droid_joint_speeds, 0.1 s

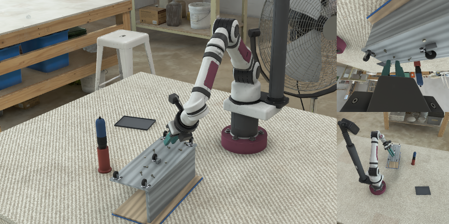R joints -12 42 90 -63 96 -66, 371 -59 153, -29 -63 -72, 90 -43 1, 13. Camera 1475 824 887, -71 -57 -41, -61 79 -3

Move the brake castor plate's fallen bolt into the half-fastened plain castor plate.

[0.26, -0.19, -0.04, 0.43, 0.09, 0.24, 0.77]
